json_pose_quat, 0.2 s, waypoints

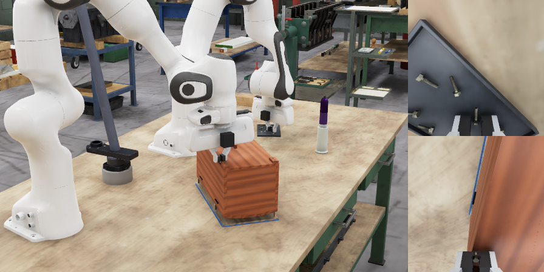R 433 -96 187, 0 0 -100, 57 82 0, 6. L 259 708 17, 0 0 -100, 94 -33 0, 10. Camera 1131 -1455 757, -46 83 -32, 88 48 -1
{"right": {"position": [0.433, -0.096, 0.187], "rotation": [0.001, 0.300, 0.954, 0.001], "gripper": 0.006}, "left": {"position": [0.259, 0.708, 0.017], "rotation": [0.002, 0.815, 0.579, -0.002], "gripper": 0.010}}

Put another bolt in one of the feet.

{"right": {"rotation": [0.001, 0.302, 0.953, 0.001], "gripper": 0.000}, "left": {"position": [0.259, 0.708, 0.021], "rotation": [0.002, 0.812, 0.583, -0.001]}}
